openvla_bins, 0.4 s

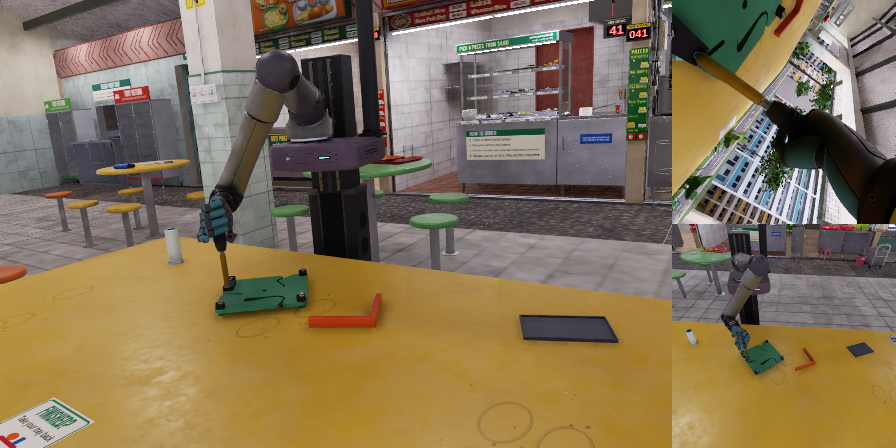R -315 20 1161, -60 33 -73, 79 12 -60, 0, tips 35 64 102, 20 39 66, 6 39 66, -10 35 61, -23 35 56. Base. Camera 421, -8 -97 -22

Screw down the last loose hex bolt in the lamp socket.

128 129 128 128 128 128 0 128 128 128 128 128 128 128 128 128 128 128 128 128 128 128 128 128 128
